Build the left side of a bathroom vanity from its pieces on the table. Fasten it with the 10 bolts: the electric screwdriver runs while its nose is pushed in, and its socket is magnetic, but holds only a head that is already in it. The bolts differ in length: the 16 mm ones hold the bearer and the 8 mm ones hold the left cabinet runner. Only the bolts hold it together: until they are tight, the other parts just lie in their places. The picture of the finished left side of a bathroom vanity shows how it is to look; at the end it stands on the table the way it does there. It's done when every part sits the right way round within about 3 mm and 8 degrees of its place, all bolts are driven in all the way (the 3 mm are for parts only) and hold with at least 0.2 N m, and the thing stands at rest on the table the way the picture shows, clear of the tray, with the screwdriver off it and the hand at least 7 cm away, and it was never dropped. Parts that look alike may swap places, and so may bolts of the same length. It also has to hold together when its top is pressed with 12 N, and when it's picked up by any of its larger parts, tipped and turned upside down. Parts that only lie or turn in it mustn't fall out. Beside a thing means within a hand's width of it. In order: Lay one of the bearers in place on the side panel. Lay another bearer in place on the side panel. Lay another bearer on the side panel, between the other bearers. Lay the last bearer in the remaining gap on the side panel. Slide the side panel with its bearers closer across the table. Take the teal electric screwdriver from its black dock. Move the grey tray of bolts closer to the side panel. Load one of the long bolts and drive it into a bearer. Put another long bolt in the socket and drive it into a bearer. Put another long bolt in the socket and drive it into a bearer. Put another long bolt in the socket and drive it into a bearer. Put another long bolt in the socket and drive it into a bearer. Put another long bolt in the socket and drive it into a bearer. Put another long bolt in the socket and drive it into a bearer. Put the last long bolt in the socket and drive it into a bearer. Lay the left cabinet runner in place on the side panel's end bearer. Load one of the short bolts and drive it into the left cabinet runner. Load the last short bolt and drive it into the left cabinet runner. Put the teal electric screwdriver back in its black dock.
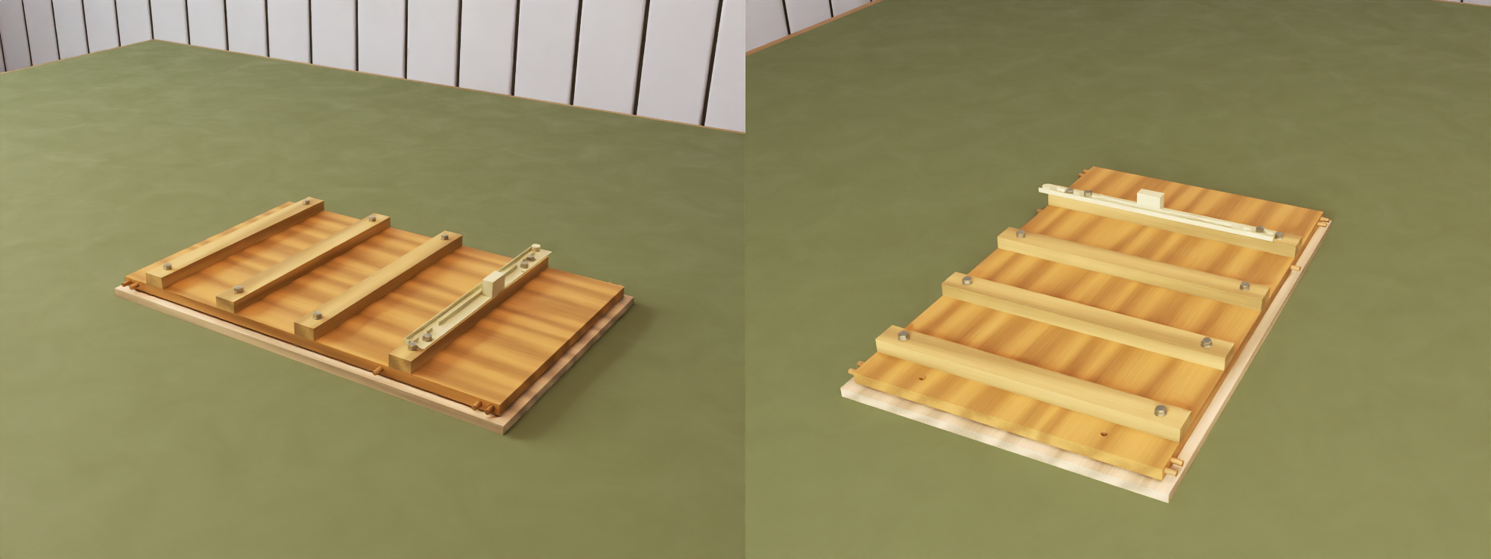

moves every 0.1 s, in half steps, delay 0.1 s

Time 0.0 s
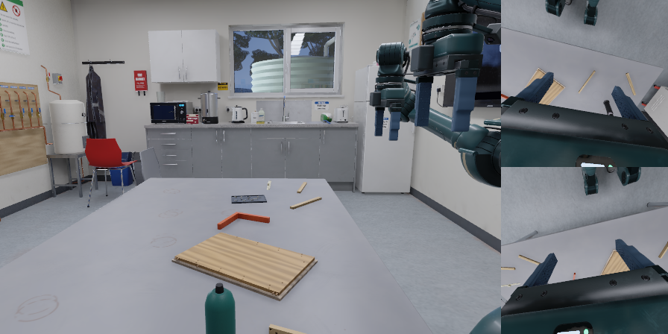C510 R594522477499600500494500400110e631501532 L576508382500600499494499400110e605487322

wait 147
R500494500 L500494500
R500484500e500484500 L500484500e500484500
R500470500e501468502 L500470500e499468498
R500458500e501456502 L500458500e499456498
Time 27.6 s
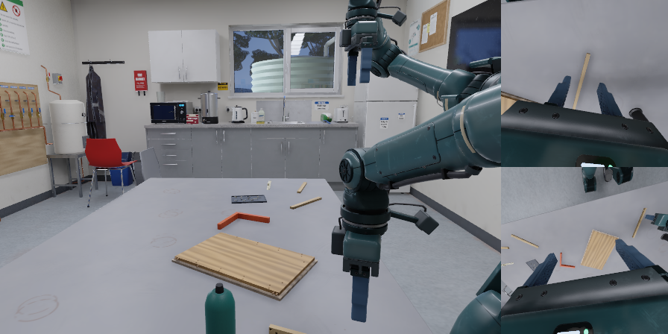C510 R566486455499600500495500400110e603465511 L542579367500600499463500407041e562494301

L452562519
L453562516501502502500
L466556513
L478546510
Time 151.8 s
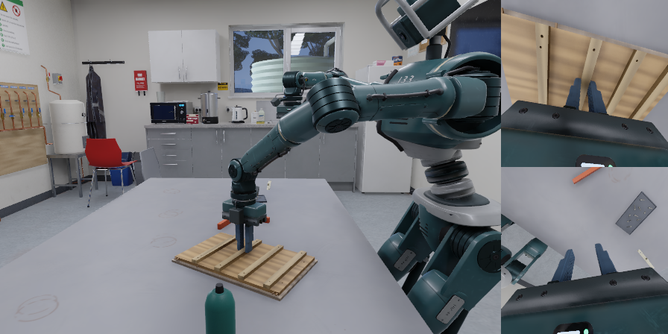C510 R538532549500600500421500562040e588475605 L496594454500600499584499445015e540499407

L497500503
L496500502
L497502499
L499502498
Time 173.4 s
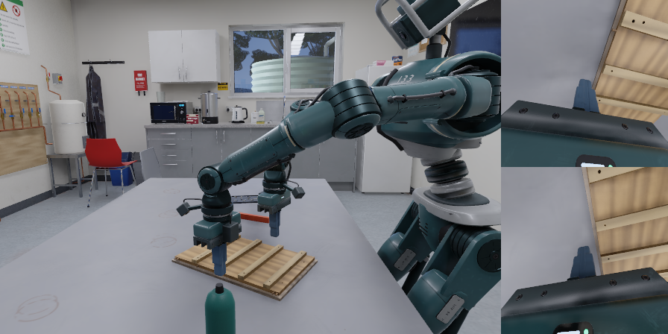C510 R517594471500600501446501416000e546509533 L483594419501600500554499584000e544503395

R497520493 L506518508
R494510492 L508510508
R494504492 L507504506
R496502491 L504500505
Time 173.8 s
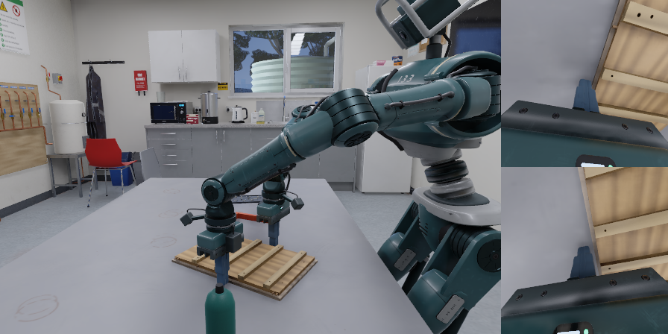C510 R516598469500600501446501416000e547512530 L484598421501600500554499584000e544504396

hold
hold
hold
R498498501
hold
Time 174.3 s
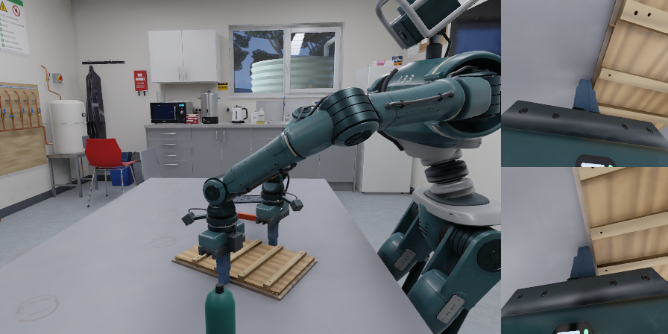C510 R516598469500600501446501416000e547512529 L485598421501600500554499584000e544504396

R500498500500502500500
R498500496 L504502505
R494500492 L506502508
R493500488 L509500511
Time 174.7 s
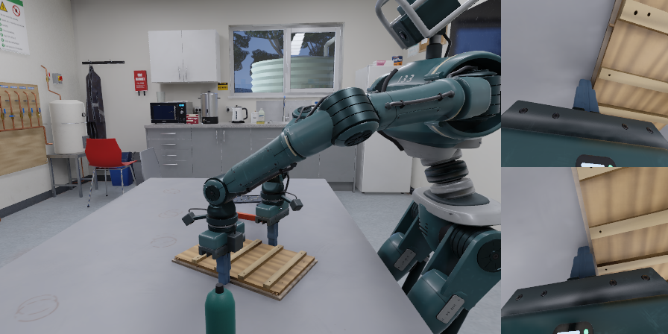C510 R516598468500600501445501416000e547512528 L485598421500600500554500584000e544503396

R492500486 L511500515
R497500488 L516502517
R504500489 L521502519
R516500493 L534502522
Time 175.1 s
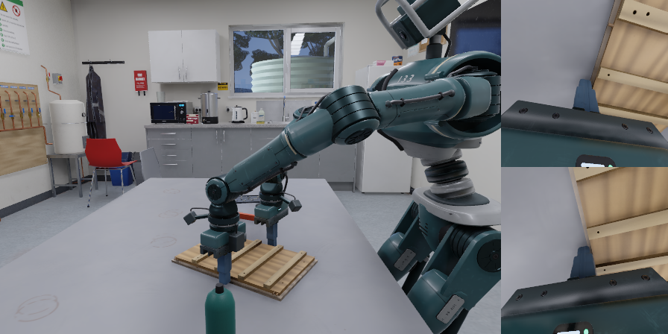C510 R516598468501600503445503417000e547512527 L485598421499600498554502584000e544502395

R530500493 L544502526
R540500496 L553502527
R545500498 L557502525
R548500501 L557502525
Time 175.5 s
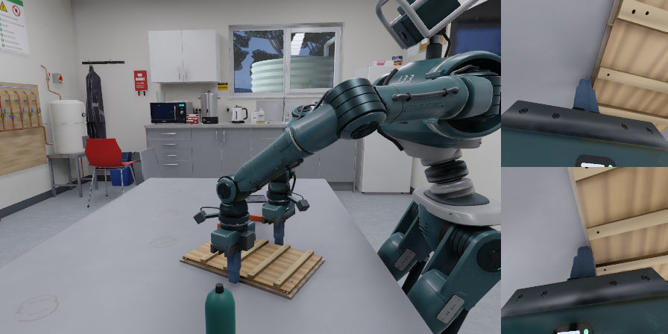C510 R523598470500600503445503417000e546510532 L493598423499600498554502584000e546499390

R549500502 L556502523
R550500504 L557502521
R551500506 L556502517
R551500506 L555502515
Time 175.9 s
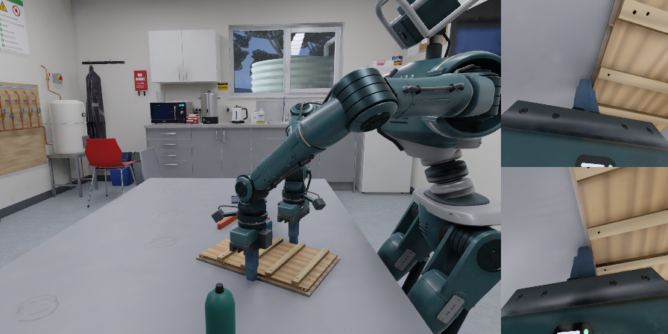C510 R534598472500600502445502416000e546508537 L503598425499600499554501584000e548496386

R550500509 L552502514
R545500509 L549500511
R541500508 L543500509
R530500504 L532500508
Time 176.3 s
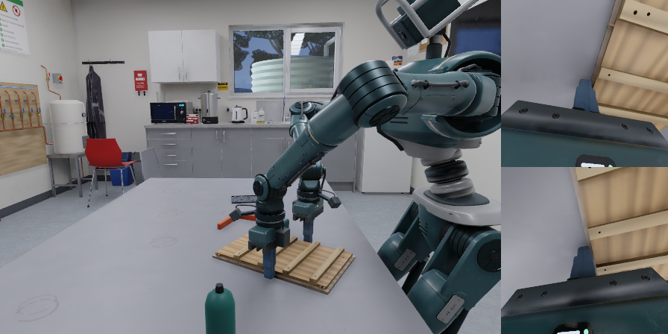C510 R544598474500600501445501416000e546508540 L513598427500600499554500584000e550494383

R518500501 L521500508
R508500499 L513500505
hold
hold
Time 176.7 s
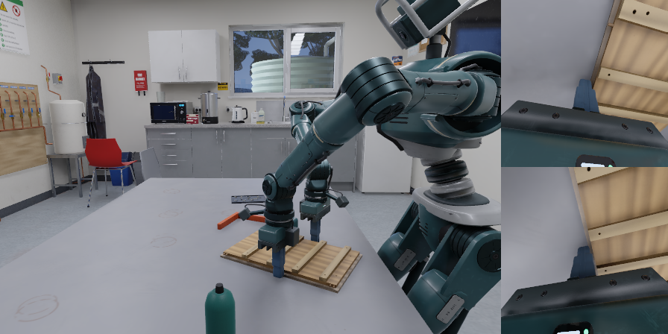C510 R547598475500600501445501416000e546508541 L516598428500600499554500584000e550493382

hold
R499500498e503522512 L504500505e526564465
hold
R501500497 L504500498
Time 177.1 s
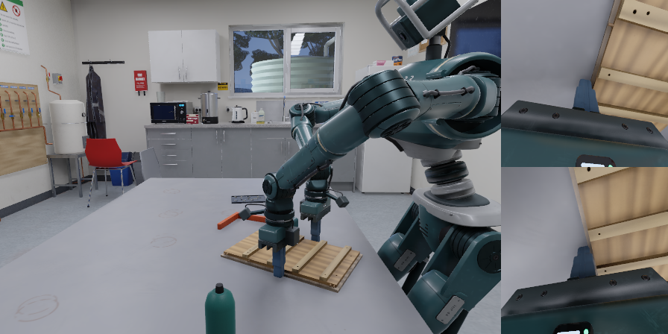C510 R547598475500600501445501416000e546510542 L517598428500600499554500584000e554501377

R503500503 L500500496
R508498508498498501500 L495494489501502497500
R509494511 L490484482
R507482512498500501500 L492458486
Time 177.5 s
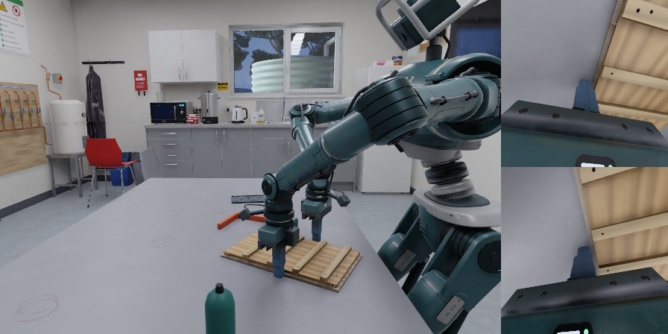C510 R549597476500600500446500416000e546510544 L516596426501600500555499583000e555500376

R507466510 L494432492
R505442507 L494418496
R503426503 L495418498
R502422504 L497434499
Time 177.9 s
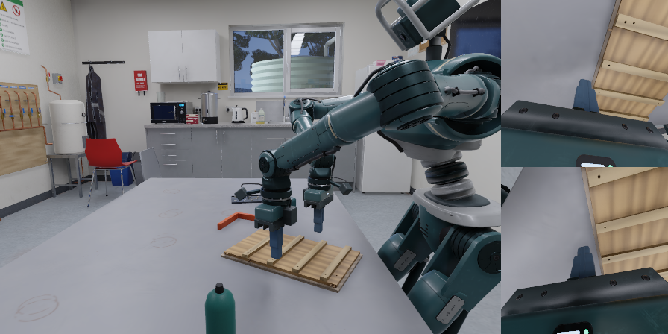C510 R550586478499600499446499416000e546503548 L514580425501600500555499583000e558493372

R503428507 L500454500
R503446507 L502478499
R502466505
R501484502
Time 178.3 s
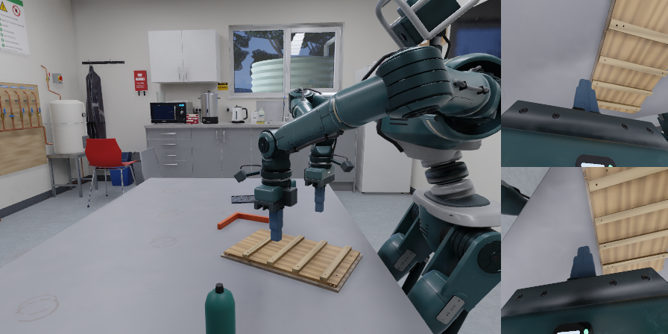C510 R550573479499600499446499416000e546496551 L515574425501600500555499583000e559491371

hold
hold
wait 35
B500501500
B500504500
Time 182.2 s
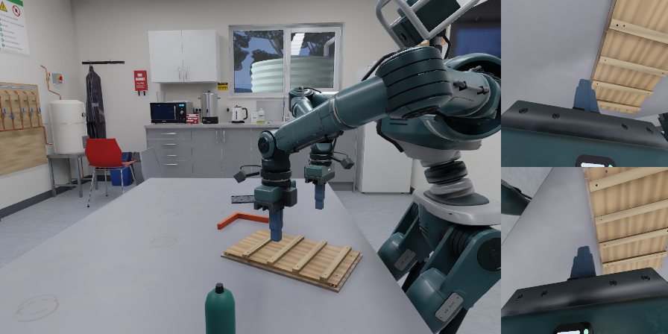C510 R550573479500600500446499416000e546495551 L514574425502600500555499583000e559491371

B500511500
B500518500
B500524500
B500528500
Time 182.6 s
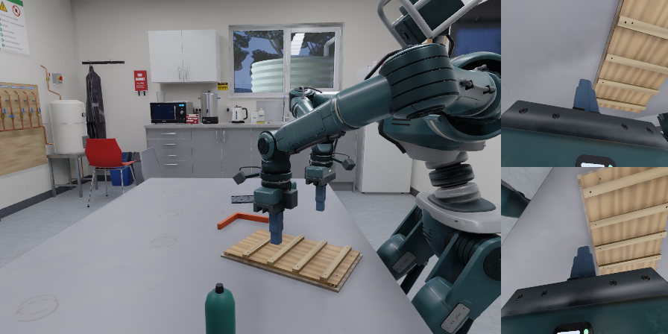C510 R550573472500600500446499416000e545495544 L514574418502600500555499583000e559491364

B500531500
B500533500
B500534500
B500533500
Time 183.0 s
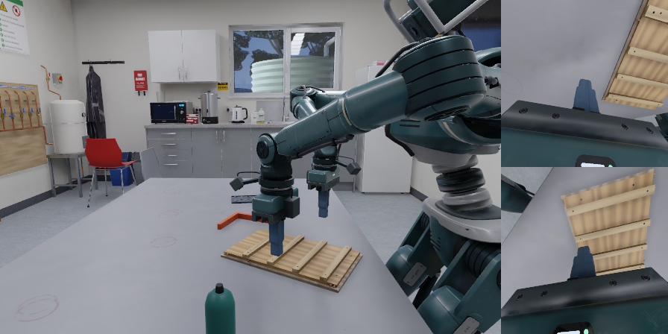C510 R549573458500600500446499416000e544495530 L513574403502600500555499583000e558491350

B500531500
B500528501
B500523501
B500517500
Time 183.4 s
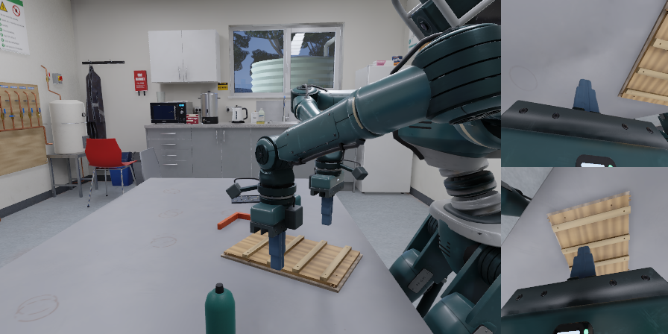C510 R549573445500600500446500416000e544495517 L513574391502600500555499584000e557491337

B500511499
hold
hold
hold
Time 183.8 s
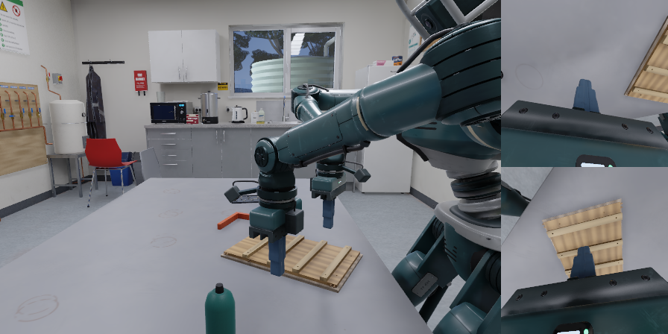C510 R548573443500600500446500416000e544495514 L512574388502600500555499583000e557491334

hold
hold
hold
hold
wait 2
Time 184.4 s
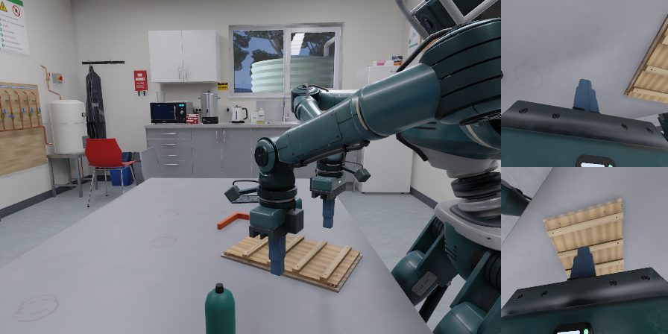C510 R548573443500600500446499416000e544495515 L512574388502600500555499583000e557491335

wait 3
L499494498500500500540
L498482495500504500540
L494462487500506500540
L493438479500510500540
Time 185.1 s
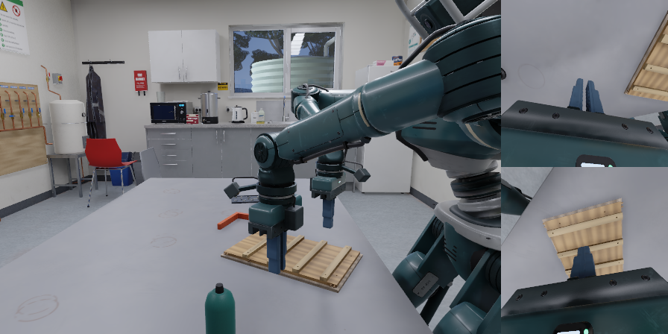C510 R548573443500600500446499416000e544495515 L512570387502600500557499582017e558489333

L493420475500514500540
L493414470500514500540
L492414466500514500500
L491416465500514500500
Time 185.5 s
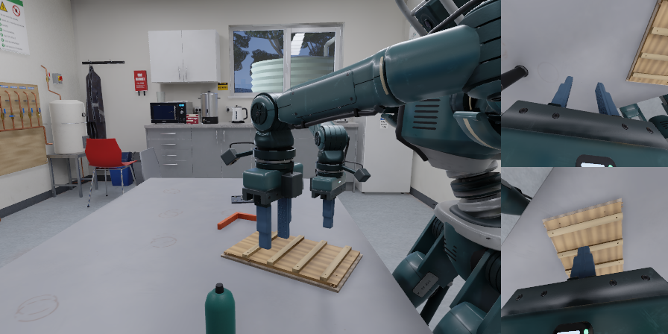C510 R548573443500600500446499416000e544495515 L510552380501600500565499576053e564484329

L490416467500516500500e518470492
L491414469499516498500
L488424464499518498500
L483444451500526500500
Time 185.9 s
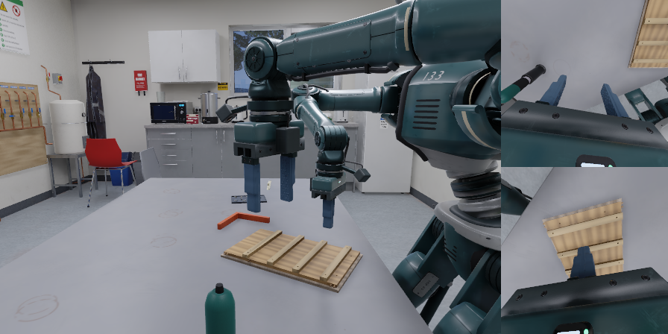C510 R548573443500600500446499416000e544495515 L508534373501600500574499567066e568479327

L478466435500532500500
L474486420498538501500
L470498413498542501500
L469500409500546500500
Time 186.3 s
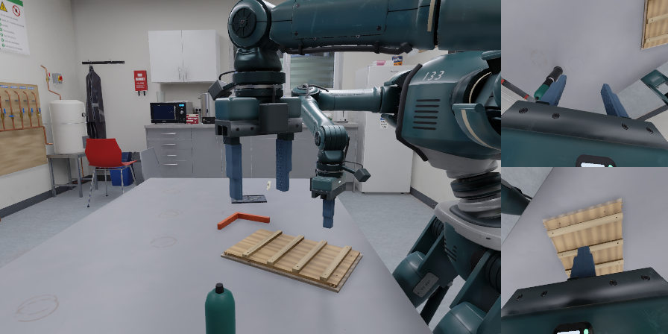C510 R548573443499600500446499416000e544495515 L503529357501600500590499544066e570480325

L468502412500546500500
L468512413498544501500e498502501
L472520416498542501500
L476526421498538501500
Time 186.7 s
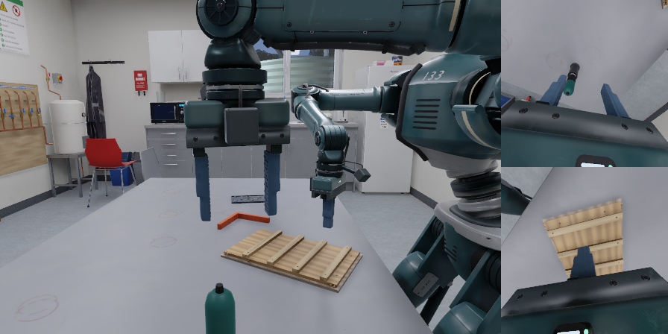C510 R548573443499600500446499416000e544495515 L496531338501600500599499512066e570481325

L480528435500532500500
L486518454501524502500
L491510475499514503500
L496504491498506501500
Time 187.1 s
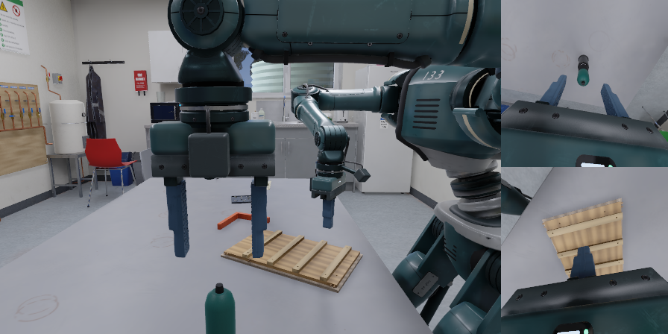C510 R548573443500600500446499416000e544495515 L493535327500600500600500494066e568483326

L499502498
L500500500
hold
hold
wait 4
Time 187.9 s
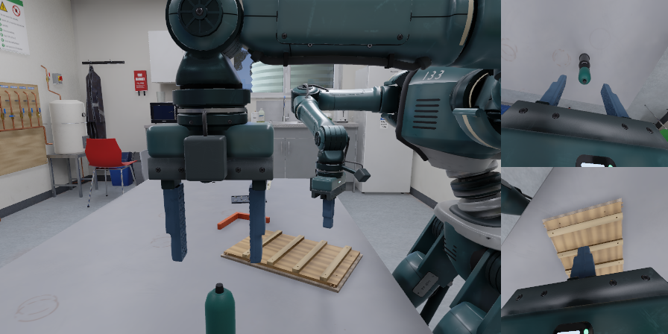C510 R548573443500600500446499416000e544495515 L493536327501600500600499493066e568483326

L500500500500500500492
L501508497
L502520495500500500487
L503538492
L502550490
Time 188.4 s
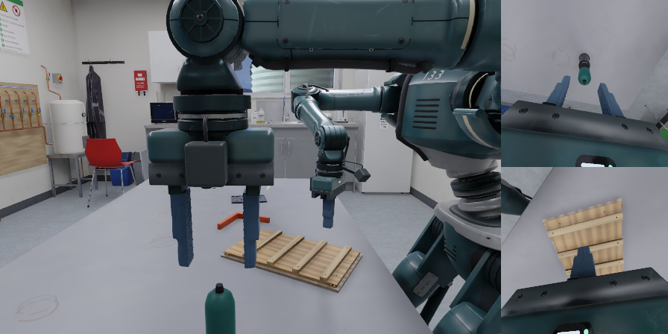C510 R548573443500600500446499416000e544495515 L493539326501600500600499493050e568485325

L501562493
L501566497500500500494
L500562500
L499554498
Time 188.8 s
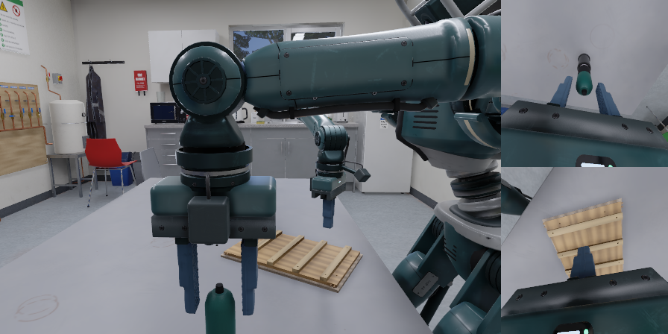C510 R548573443500600500446499416000e544495515 L493552325501600500600499493044e568490325

L499544498
L499532498
L499520498
L500512500
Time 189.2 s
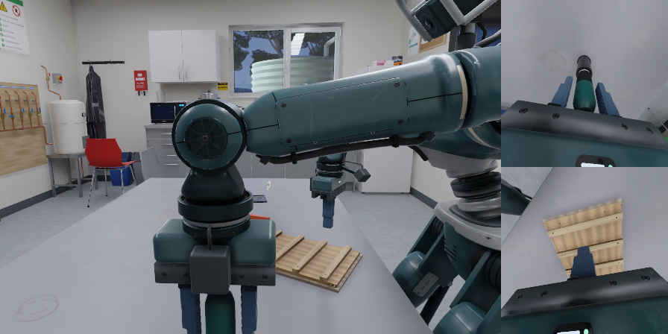C510 R548573443500600500446499416000e544495515 L493561325501600500600499493044e567493325

hold
hold
L500500500500500500460
L500500500500500500460
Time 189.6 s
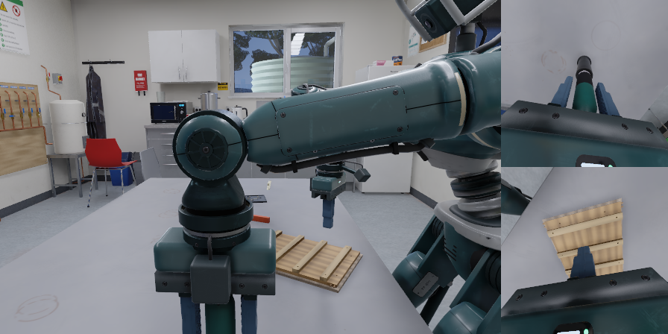C510 R548573443500600500446499416000e544495515 L493562325501600500600499493043e567493325

L500500500500500500461
hold
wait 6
L500498500
L500492500
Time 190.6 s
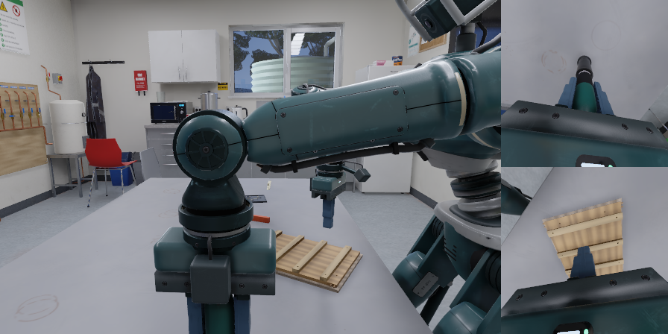C510 R548573443500600500446499416000e544495515 L493562325501600500600499493030e567493325

L500478500
L499462498
L497446499e503476501
L497432499
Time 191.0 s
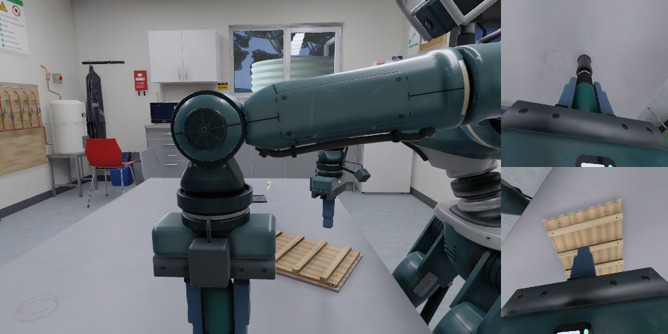C510 R548573443500600500446499416000e544495515 L493555324501600500600499493030e568490325

L500422500
L503414501
L504414500
L504416500
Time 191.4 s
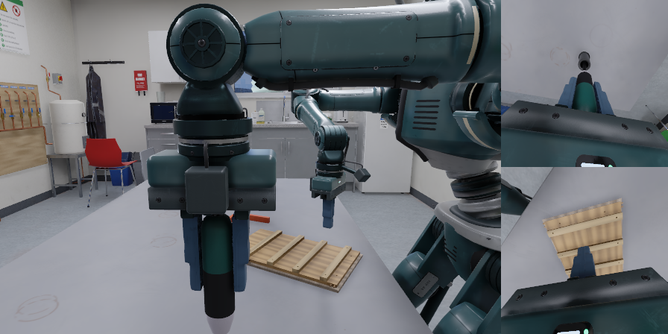C510 R548573443500600500446499416000e544495515 L494537324501600500600499493030e569484325

L502428499
L498448501
L496468502
hold
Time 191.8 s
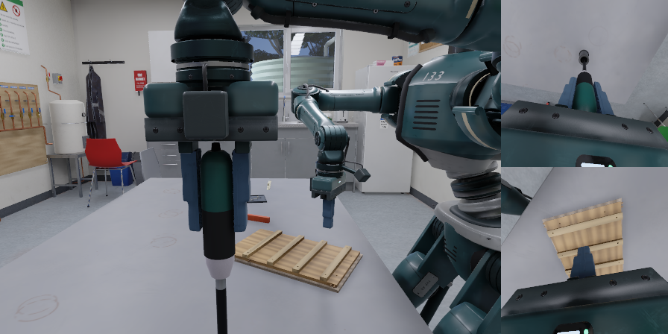C510 R548573443500600500446499416000e544495515 L493525324501600500600499493030e568480327

L500496500
hold
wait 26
B500497500
B500493500
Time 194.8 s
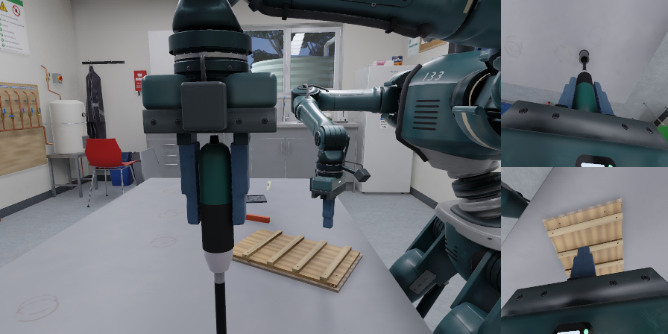C510 R548573443500600500446499416000e544495515 L493525324501600500600499493030e568480327

B500488500
B500484500
B500479500
B500475500
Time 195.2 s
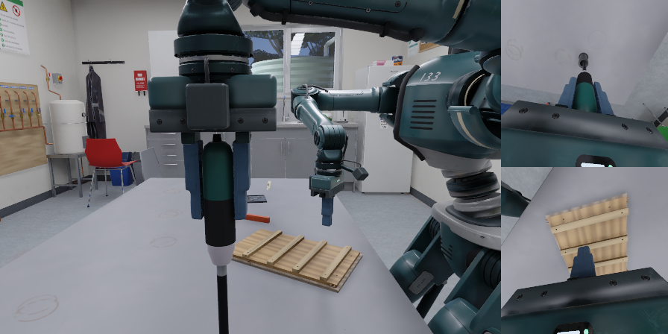C510 R549573448500600500446500416000e544495522 L494525330501600500600499493030e568480334

B500471500
B500469500
B500467500
B500465500
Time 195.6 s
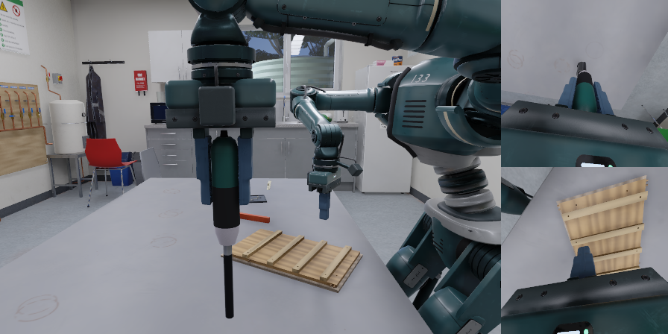C510 R549573461500600500446499416000e545495535 L494525343501600500600499493030e569480347

B500463499
B500463499
B500463500
B500464500
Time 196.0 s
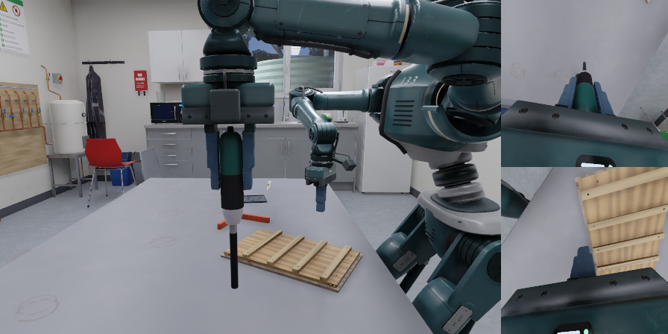C510 R550573478500600500445499416000e546495551 L495525359501600500600499493030e570480364

B500466500
B500468500
B500471500
B500474500
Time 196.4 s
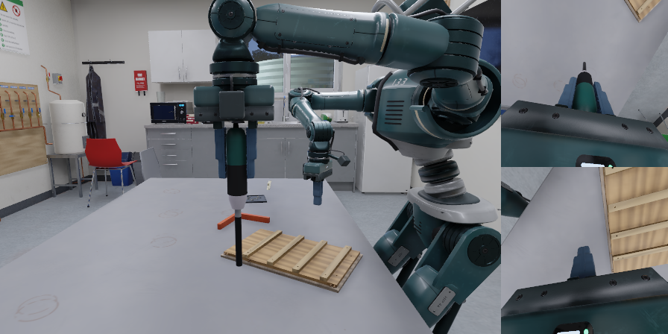C510 R551573492500600500445499416000e547495566 L496525374501600500600499493030e571480378

B500478500
B500482500
B500486500
B500491500
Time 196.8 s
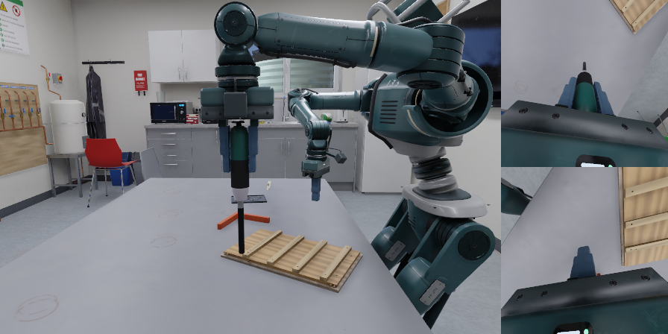C510 R552573501500600500445499416000e547495574 L497525383501600500600499493030e571480386

hold
hold
hold
hold
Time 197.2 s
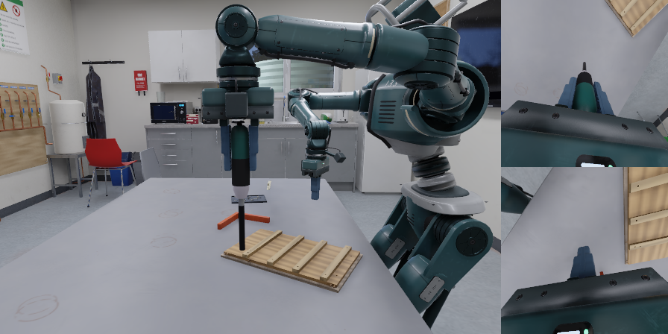C510 R552573503500600500445499416000e547495575 L497525384501600500600499493030e571480387

hold
hold
hold
hold
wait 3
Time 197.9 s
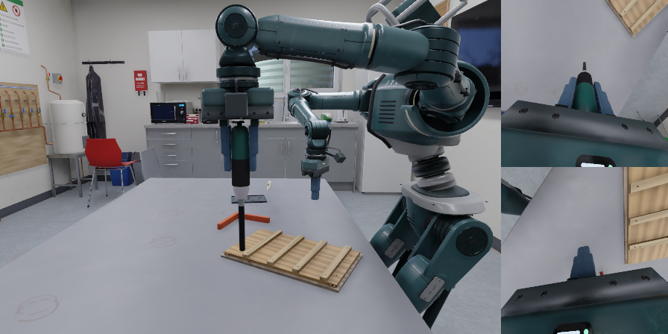C510 R552573503500600500445499416000e547495575 L497525385501600500600499493030e571480387

hold
R497500503500504500540
R492500512500510500540
R483502525500522500540
R471504543500538500540
R462504558500548500540
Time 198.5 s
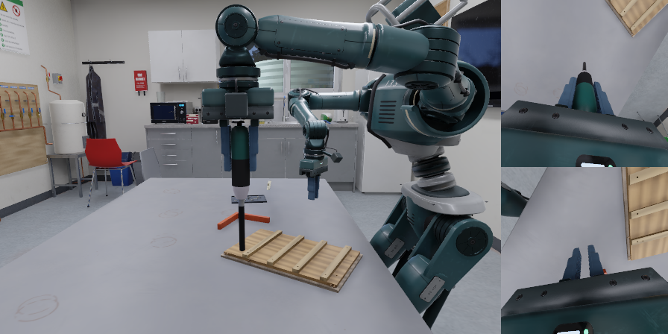C510 R549573507500600500435499424024e548495580 L497525384501600500600499493030e571480387

R458502564500554500540
R457500567500556500540
R456500569502556499540
R457500571502556499540
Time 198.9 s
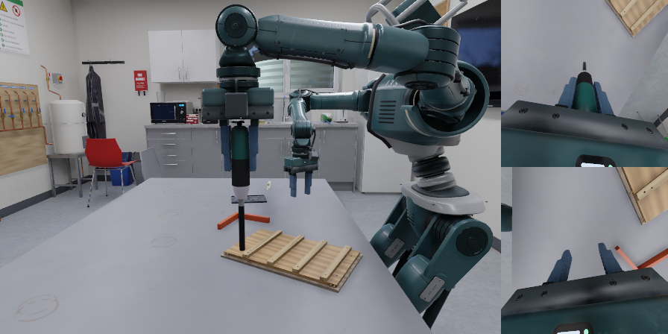C510 R540574521500600500410500456060e553496593 L497525385501600500600499493030e571480387

R454498570500556500540
R454496568500556500537
R455498568500556500500
R459500566501556502500e522494534
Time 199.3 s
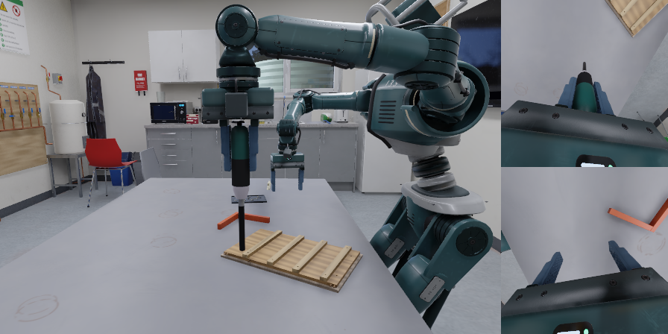C510 R530573536500600500400500497096e558496603 L497525385501600500600499493030e571480387

R459502566503556501500
R460500568502556499500
R461500570500556500500
R458496569500556500500
